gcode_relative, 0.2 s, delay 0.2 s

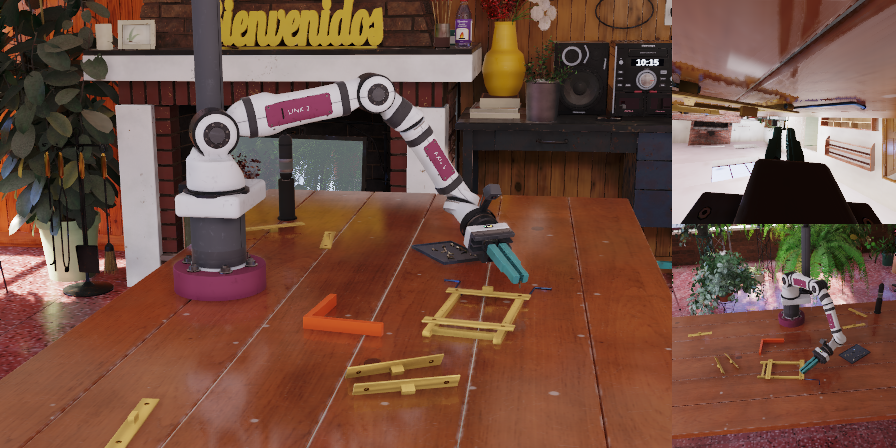R 541 5 46, 47 -81 -34, 87 50 1, 6. Camera 556 -1611 514, -20 95 -23, 98 20 -1

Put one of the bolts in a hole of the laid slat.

G91 G1 X0.0 Y-0.2 Z-1.3 A0.0 B0.0 C0.0 S3.8
